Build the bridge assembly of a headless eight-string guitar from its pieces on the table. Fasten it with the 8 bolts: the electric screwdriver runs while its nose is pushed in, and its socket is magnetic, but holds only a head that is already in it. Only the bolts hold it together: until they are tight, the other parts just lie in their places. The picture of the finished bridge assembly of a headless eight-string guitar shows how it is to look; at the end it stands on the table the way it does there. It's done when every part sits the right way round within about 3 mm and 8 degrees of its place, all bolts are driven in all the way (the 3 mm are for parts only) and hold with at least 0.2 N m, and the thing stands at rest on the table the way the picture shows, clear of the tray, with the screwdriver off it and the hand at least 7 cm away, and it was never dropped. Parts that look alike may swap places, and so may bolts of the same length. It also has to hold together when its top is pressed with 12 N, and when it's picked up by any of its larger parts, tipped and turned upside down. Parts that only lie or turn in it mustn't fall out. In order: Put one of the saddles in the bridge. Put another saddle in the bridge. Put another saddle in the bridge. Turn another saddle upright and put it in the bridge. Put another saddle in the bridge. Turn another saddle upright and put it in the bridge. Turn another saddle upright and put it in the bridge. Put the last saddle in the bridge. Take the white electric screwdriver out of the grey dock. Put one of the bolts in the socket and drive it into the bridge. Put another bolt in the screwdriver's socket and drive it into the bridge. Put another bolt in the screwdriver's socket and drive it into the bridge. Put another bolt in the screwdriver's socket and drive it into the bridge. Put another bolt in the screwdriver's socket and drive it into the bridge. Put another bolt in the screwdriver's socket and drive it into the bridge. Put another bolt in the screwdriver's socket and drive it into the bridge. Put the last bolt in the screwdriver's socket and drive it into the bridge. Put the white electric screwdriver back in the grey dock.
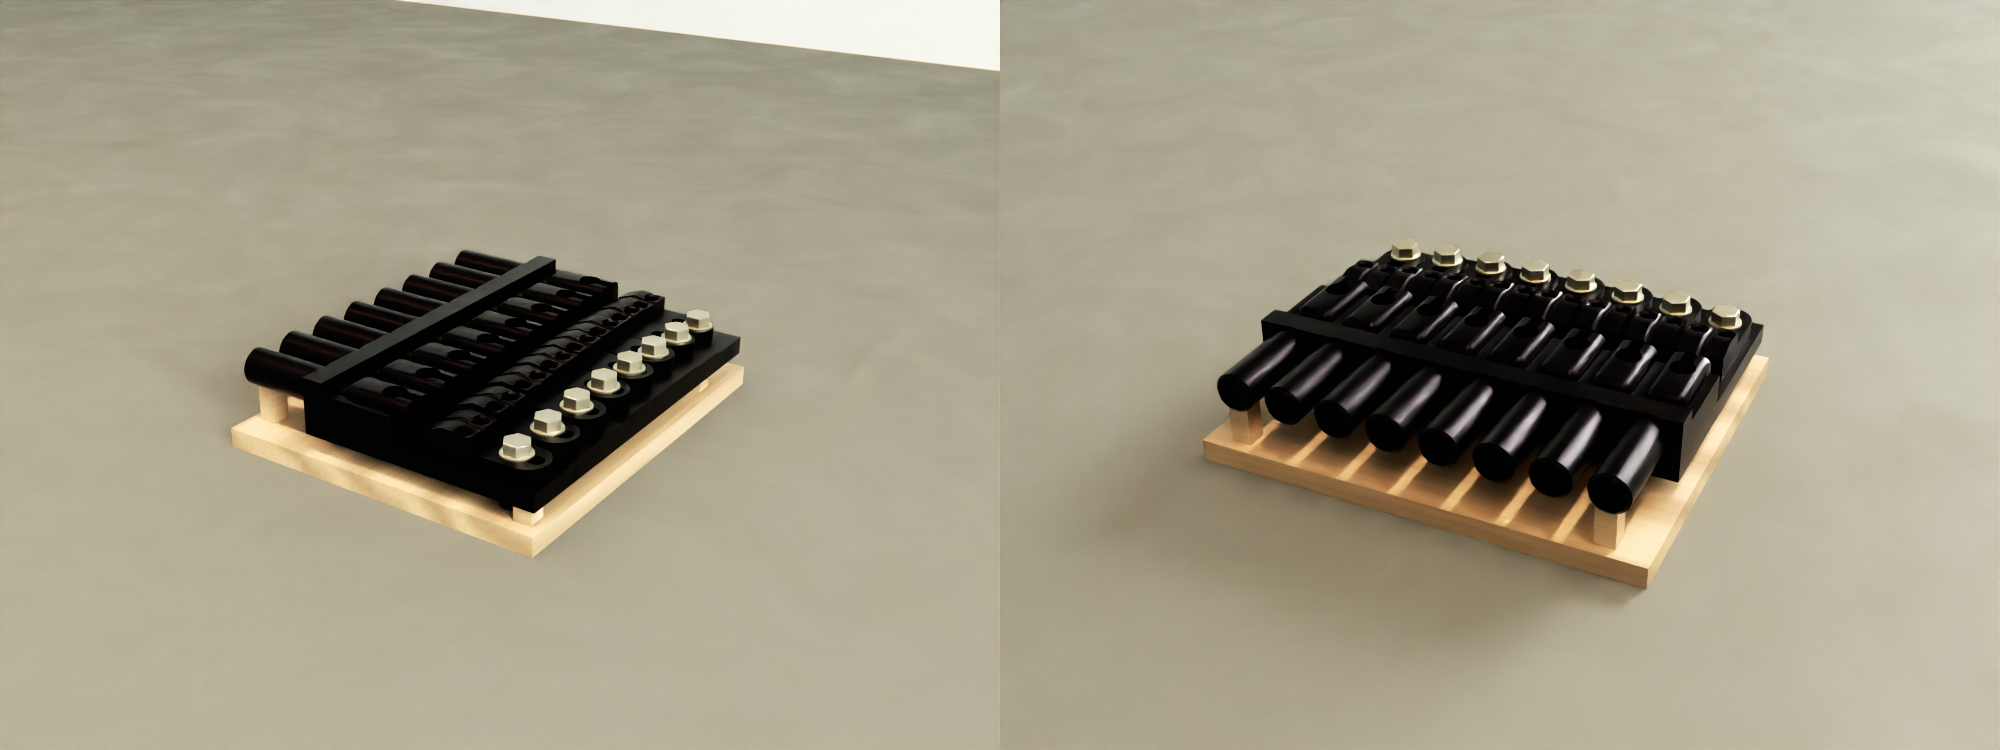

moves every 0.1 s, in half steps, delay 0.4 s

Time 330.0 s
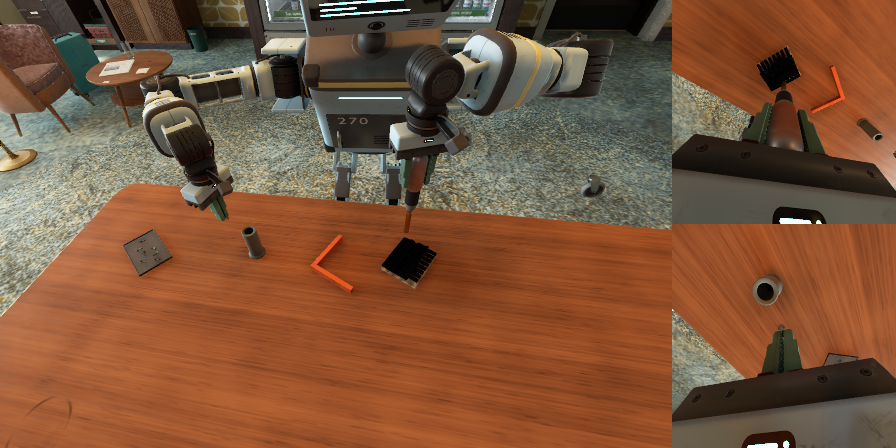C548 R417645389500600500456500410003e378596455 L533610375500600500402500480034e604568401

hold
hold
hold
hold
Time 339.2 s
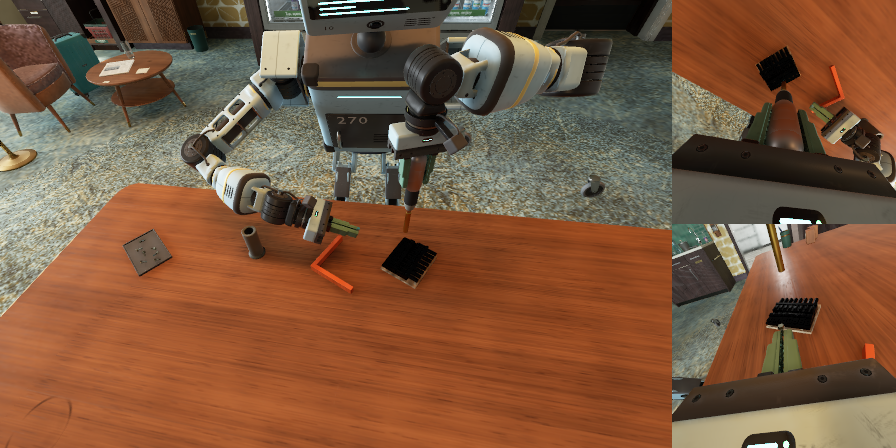C548 R509660383595526485484502401003e399642440 L533610374500600500402500480034e604567401

hold
hold
hold
hold
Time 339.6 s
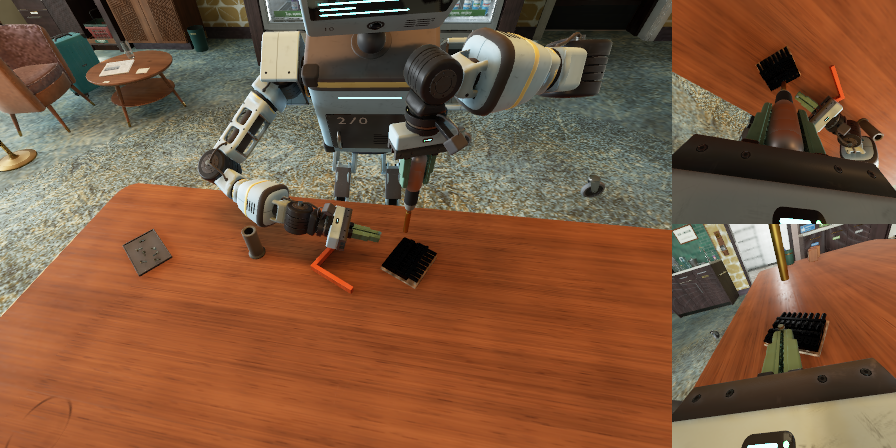C548 R519662381596521483483500401003e405645436 L533610374500600500402500480034e604568401

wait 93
L496500503
L488502507
L474506516
L461512526
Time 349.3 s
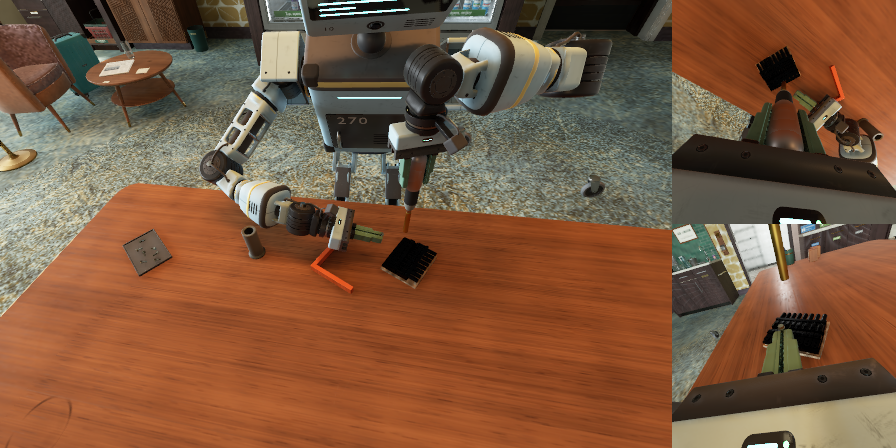C548 R520663381596521483483500401003e405645436 L533610375500600500402500480034e604568401

L456514527
L459514525
L466514519
L475514515
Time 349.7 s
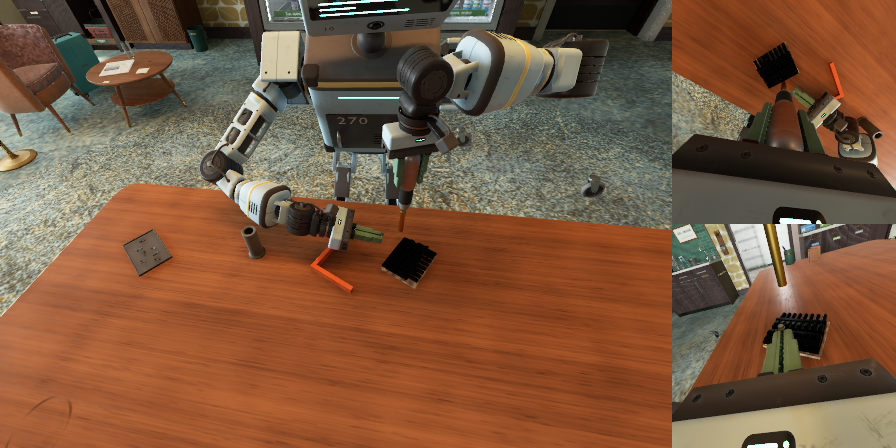C548 R520663381596521483483500401003e405645436 L528612378500600500402500480034e601568400

L487512509
L496510505
L497506501
hold
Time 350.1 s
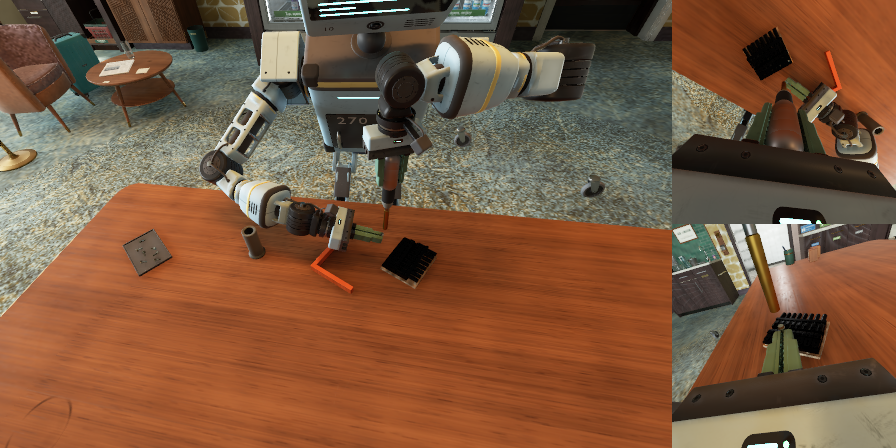C548 R520663381596521483483500401003e405645436 L520616382500600500402500480034e595568398

hold
hold
hold
hold
